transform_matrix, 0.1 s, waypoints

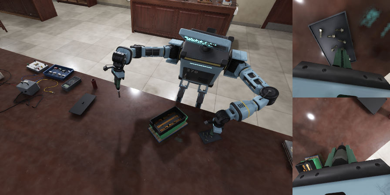R 589 -520 298, 17 -12 -98, -57 -82 0, 29. L 521 226 17, 0 0 -100, -99 -16 0, 4. Base. Camera 1265 -17 1009, -65 -26 -72, -39 92 1
right matrix: 0.805 -0.569 0.170 0.589 -0.557 -0.822 -0.115 -0.520 0.206 -0.002 -0.979 0.298; gripper: 0.029
left matrix: 0.160 -0.987 -0.001 0.521 -0.987 -0.160 0.001 0.226 -0.001 0.001 -1.000 0.017; gripper: 0.004
base: 0.000 0.000 0.000

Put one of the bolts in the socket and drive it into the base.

right matrix: 0.851 -0.496 0.174 0.586 -0.487 -0.868 -0.098 -0.431 0.199 -0.001 -0.980 0.303; gripper: 0.019
left matrix: 0.161 -0.987 0.000 0.520 -0.987 -0.161 0.000 0.225 0.000 0.000 -1.000 0.044; gripper: 0.000
